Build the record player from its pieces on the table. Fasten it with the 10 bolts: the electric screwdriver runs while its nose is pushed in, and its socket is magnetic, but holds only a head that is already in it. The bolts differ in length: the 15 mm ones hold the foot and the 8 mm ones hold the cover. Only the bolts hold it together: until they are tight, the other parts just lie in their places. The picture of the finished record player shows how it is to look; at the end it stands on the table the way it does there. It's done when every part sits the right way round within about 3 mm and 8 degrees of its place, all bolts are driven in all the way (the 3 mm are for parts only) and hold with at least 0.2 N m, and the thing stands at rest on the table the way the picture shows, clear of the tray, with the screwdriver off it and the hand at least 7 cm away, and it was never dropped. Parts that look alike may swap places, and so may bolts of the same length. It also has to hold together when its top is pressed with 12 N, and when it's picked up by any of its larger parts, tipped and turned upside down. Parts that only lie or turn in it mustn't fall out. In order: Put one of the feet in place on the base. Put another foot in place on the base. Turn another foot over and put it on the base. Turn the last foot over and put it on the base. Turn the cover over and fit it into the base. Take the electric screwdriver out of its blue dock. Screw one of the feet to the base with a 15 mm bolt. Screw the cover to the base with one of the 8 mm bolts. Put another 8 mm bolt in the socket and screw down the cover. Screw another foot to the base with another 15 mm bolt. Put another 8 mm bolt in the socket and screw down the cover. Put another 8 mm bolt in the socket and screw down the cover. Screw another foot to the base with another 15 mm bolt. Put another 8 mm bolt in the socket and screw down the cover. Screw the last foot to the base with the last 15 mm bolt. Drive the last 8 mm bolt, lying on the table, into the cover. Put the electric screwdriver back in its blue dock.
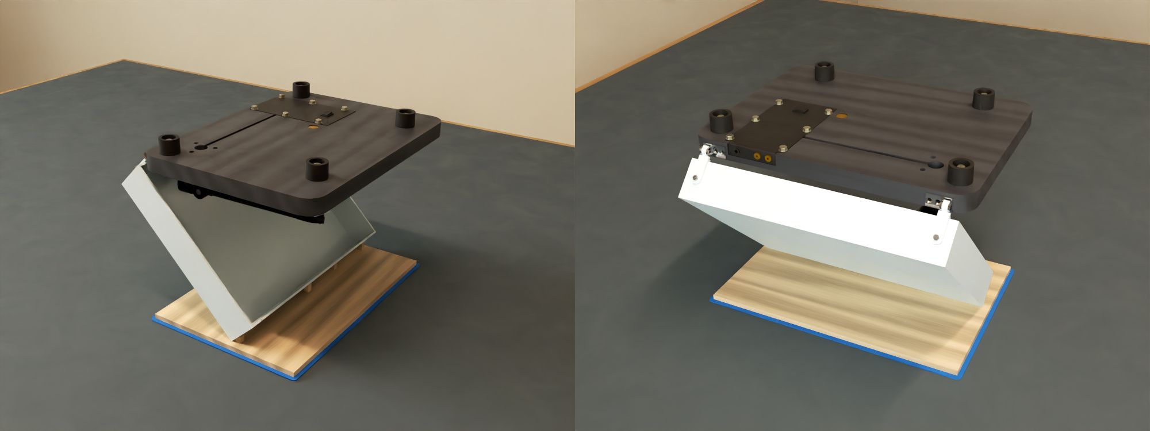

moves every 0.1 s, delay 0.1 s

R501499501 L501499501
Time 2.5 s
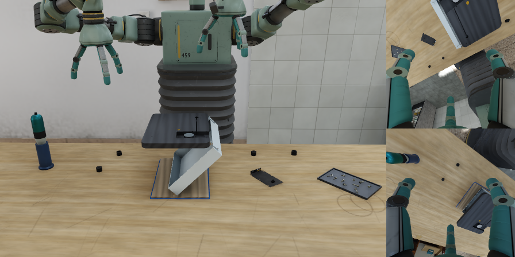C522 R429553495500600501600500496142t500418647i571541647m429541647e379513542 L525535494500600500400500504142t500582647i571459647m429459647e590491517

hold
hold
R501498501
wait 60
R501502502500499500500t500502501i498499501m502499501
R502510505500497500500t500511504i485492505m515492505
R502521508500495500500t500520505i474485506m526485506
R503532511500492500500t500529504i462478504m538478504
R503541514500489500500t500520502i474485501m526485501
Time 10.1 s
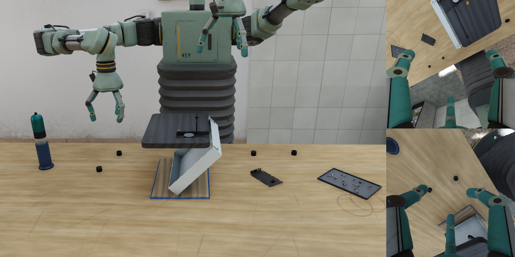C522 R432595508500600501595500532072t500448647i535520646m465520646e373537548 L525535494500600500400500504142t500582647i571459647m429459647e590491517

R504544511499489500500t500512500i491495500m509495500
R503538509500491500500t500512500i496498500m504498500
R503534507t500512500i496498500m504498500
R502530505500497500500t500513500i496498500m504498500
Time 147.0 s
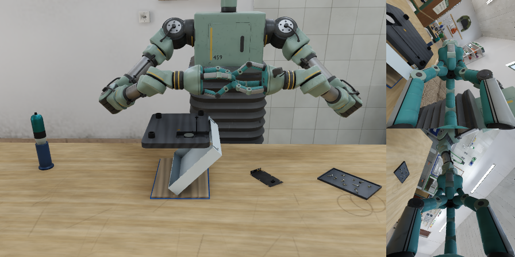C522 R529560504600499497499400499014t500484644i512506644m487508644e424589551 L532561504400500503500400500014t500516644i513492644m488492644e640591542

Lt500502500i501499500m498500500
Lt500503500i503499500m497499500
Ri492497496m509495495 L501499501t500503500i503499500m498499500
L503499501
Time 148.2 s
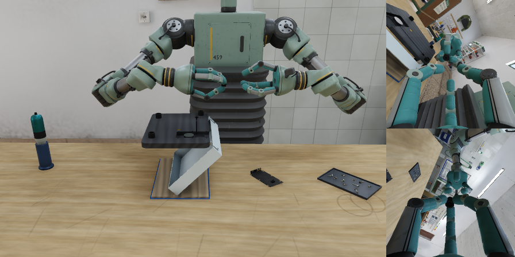C522 R521562497598518497518402499014t500484644i512506644m487508644e418576545 L543562502400502504498400501033t500525646i521488646m479488646e648588547

R492503471501501523500 L512515486490506484500t500503500i503498500m497498500
R492503472501501523500 L508518483488507481500t500502500i502499501m498499500
R491503472501500523500 L506521482489508481500t500504500i504498501m496498500
R492503472500500523500 L506522481489508481500t500502500i502499500m498499500
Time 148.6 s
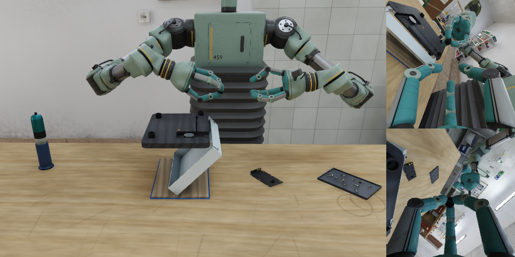C522 R518565487590543497543410497014t500484644i512506644m487507644e419562535 L548569497403521509481403513040t500528646i524486646m476486647e649580540

R492503472500500523500 L505522481489509481500t500504500i503498500m497498500
R492504472500500523500 L504522480489509481500t500501500
R492504472501500524500 L504522481489510481500t500504500i504498500m496498500
R492504471501500524500t500505498 L504522481489511482500t500501500i502499500m498499500
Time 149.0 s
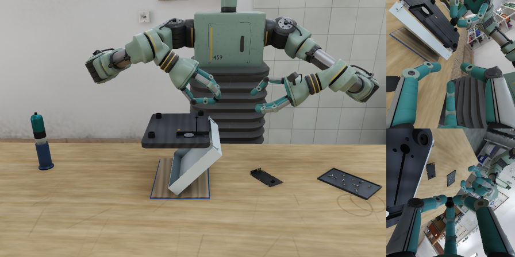C522 R515567477575566498566425497014t500484644i512506644m487507644e425549525 L550578490411543515462412529047t500531647i527484647m473484647e646571531

R493503471501501524500 L505522481490512482500t500504500i504498500m497498500
R494503472500500523500 L504522481490512482500t500502500i502499500m499499500
R494504472500500523500m508496496 L504522481491512482500t500504500i503498500m497498500
R493505472500500523500 L503522481491512482500t500502500i501499500m498499500
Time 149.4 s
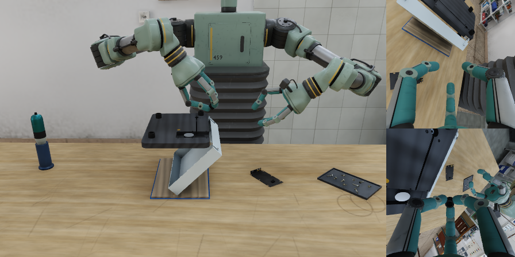C522 R511570465551586499586449497014t500484644i512506644m487507644e435536517 L552588482427565521449428547054t500535647i530483647m470482647e641563522

R493505472500501523500i493496496 L504522481491513482500t500504500i503498500m496498500
R493505473500501523500 L504523482492514482500t500501500i502499500m498499500
R493505475501500523500 L503523483492514482500t500504500i504498500m496498500
R494505477501500523500 L502523483493514483500t500501500i502499500m499499500
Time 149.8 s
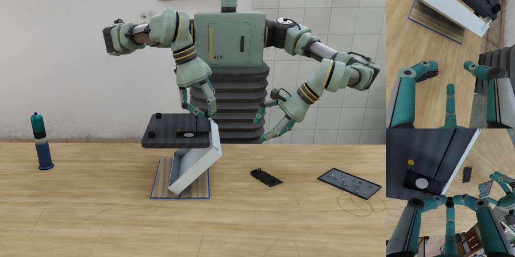C522 R509572456529596499595471496014t500484644i512506644m487507644e449525511 L554596476444579524445442560060t500538647i533481647m467481647e632556514

R495506480500500521500 L502522484494514483500t500504500i504498500m496498500
R496507482500500518500 L502521485495515483500t500502500i501499500m499499500
R496510486500500513500 L502520487495515483500t500504500i503498500m496498500
R497513490500500508500 L501520489495514484500t500502500i501499500m499499500
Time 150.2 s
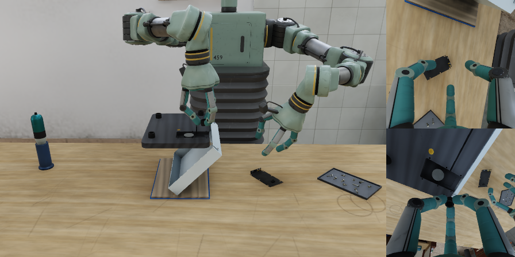C522 R506575448506600500600494496014t500484644i512506644m487507644e463520507 L555604470465590526446458573066t500541647i535479647m465479647e621549507

R498512495499500504500i492497496 L501523490497511487500t500503500i503499500m497499500
R499507499499500502500m507495496 L501527491498507491500i502499500
L501528494499505495500t500501500
L500526497499503497500
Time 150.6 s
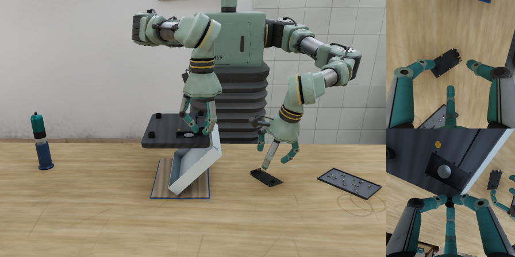C522 R505579446500600500600500496014t500484644i512506644m487507644e466521506 L556613466482595527451468581072t500544647i538478647m462478647e612549504

L500518500499502498500
hold
Ri493497496
Rm508496496
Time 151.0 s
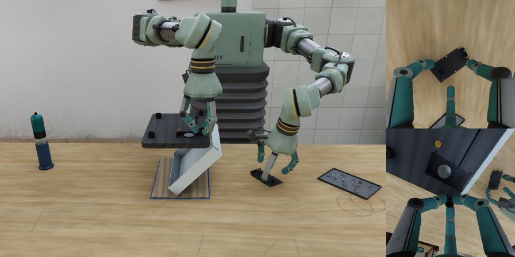C522 R506579446500600500600500496014t500483644i512506644m487507644e466521506 L556619466485595527452469582072t500544647i538478647m462478647e610551504

hold
Rt500506497
hold
hold
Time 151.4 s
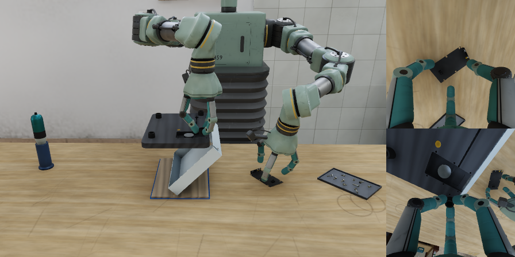C522 R506579446500600500600500496014t500484644i512506644m487507644e466521506 L556619466485595526452469582072t500544647i538478647m462478647e610551504

Ri493496497
hold
hold
hold
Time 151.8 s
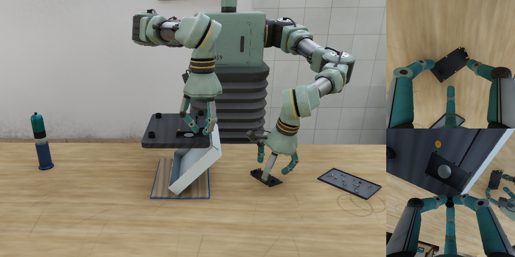C522 R506579446500600500600500496014t500484644i512506644m487507644e466521506 L556619466485595526452469582072t500544647i538478647m462478647e610551504

hold
hold
Ri492496496
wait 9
Rm507495497
hold
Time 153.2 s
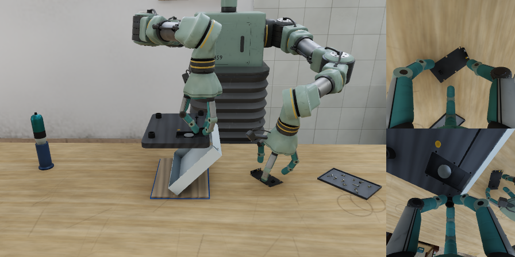C522 R506579446500600500600500496014t500484644i512506644m487507644e466521506 L556619466485595526452469582072t500544647i538478647m462478647e610551504

Rm507495496
hold
hold
Rm508496496
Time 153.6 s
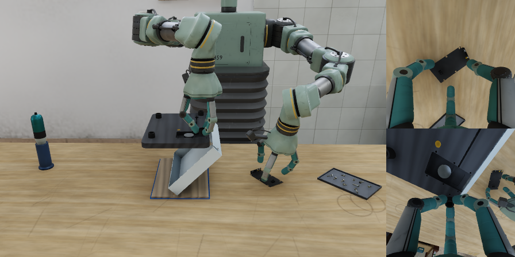C522 R506579446500600500600500496014t500484644i511506644m487507644e466521506 L556619466485595526452469582072t500544647i538478647m462478647e610551504

hold
hold
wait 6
R499501502
R499506503
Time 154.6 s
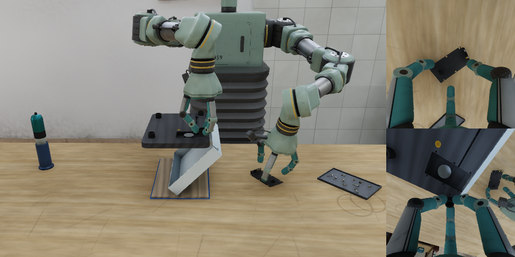C522 R506579446500600500600500496013t500484644i511506644m487507644e466521506 L556619466485595526452469582072t500544647i538478647m462478647e610551504

R499510503
R499512504499500500500
R499510503
R499507503
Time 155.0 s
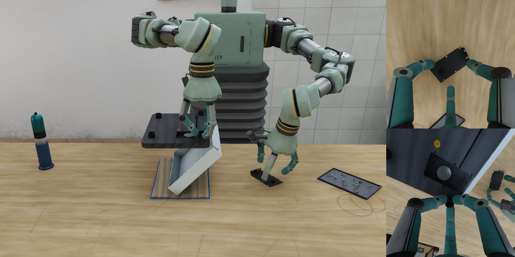C522 R505582446500600499600500496013t500484644i511506644m487507644e464524506 L556619466485595526452469582072t500544647i538478647m462478647e610551504

R499504502
hold
hold
R500499501t500505498
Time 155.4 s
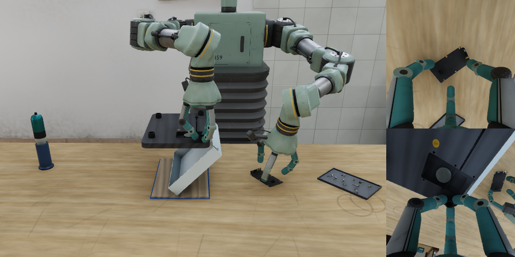C522 R505584447500600499600500496013t500484644i511506644m487507644e464524506 L556619466485595526452469582072t500544647i538478647m462478647e610551504

Rt500503499i496498498m504497498
Rt500501500i499500500m501500500
R500498502t500499500i501501500m499501500
R500497502t500497500i503502500m497502500
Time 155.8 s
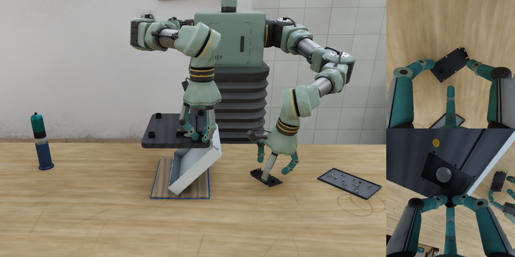C522 R505584446500600499600500496013t500484644i511506644m487507644e464524506 L556619466485595526452469582072t500544647i538478647m462478647e610551504

R500496502t500498500m498501500
R499495502t500495501i508504501m494503501
R499495502t500494502i507504502m494503502
Ri507504502m494503502
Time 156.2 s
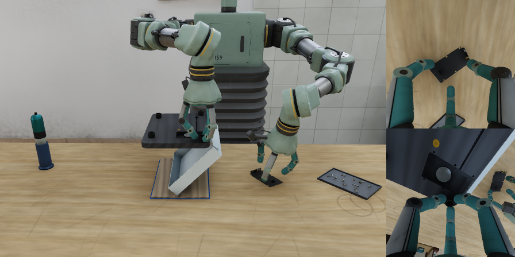C522 R505583447500600499600500496025t500479645i517510645m482510645e464524506 L556619466485595526452469582072t500544647i538478647m462478647e610551504

R500497502t500496501m496502501
hold
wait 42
R500498501 L499500502
R500492501 L499504502499501499500
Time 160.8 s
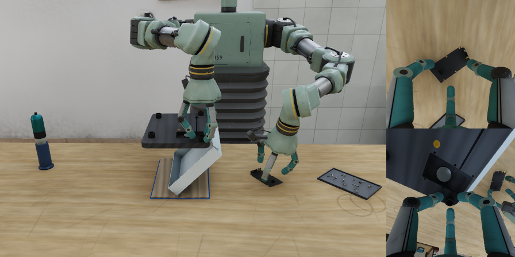C522 R505583447500600499600500496033t500475646i521512646m478512646e464523506 L556619466485595526452469582072t500544647i538478647m462478647e610551504

R500485502 L498509503498501499500
R500477502 L499513503
R500474503 L499513503499501500500t500496500i497502500m504502500
R500475502 L500508501i496502499m504502499
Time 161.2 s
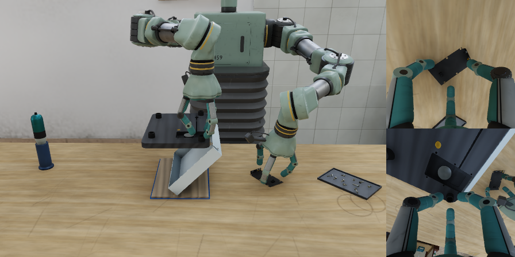C522 R505578446500600499600500496033t500475646i521512646m478512646e465520507 L556623466486596525452471583072t500544647i538478647m462478647e609554505

R500479502 Lt500496499i494503499m506503499
R499487502 L500500501t500495499i493504499m506503499
hold
L500499502t500496500i496503500m505502500
